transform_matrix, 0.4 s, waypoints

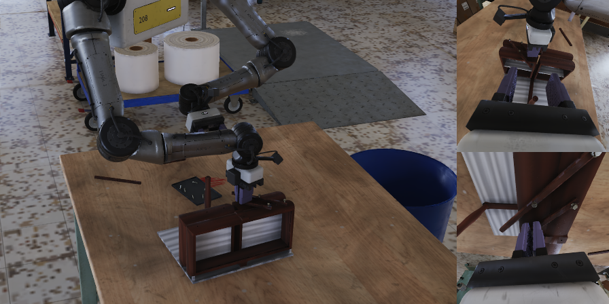R 459 -109 180, -1 1 -100, 96 -29 -1, 6. L 312 -29 273, 83 -43 -36, -46 -89 0, 54. Base. Camera 1321 -1507 1174, -49 74 -46, 83 56 2
right matrix: 0.288 0.958 -0.006 0.459 0.958 -0.288 0.009 -0.109 0.007 -0.009 -1.000 0.180; gripper: 0.006
left matrix: 0.317 -0.461 0.829 0.312 -0.170 -0.888 -0.428 -0.029 0.933 -0.005 -0.360 0.273; gripper: 0.054
base: 0.000 0.000 0.000

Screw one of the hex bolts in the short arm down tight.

right matrix: -0.480 0.877 -0.004 0.459 0.877 0.480 0.002 -0.110 0.004 -0.003 -1.000 0.180; gripper: 0.021
left matrix: 0.317 -0.461 0.829 0.312 -0.169 -0.888 -0.428 -0.029 0.933 -0.005 -0.359 0.273
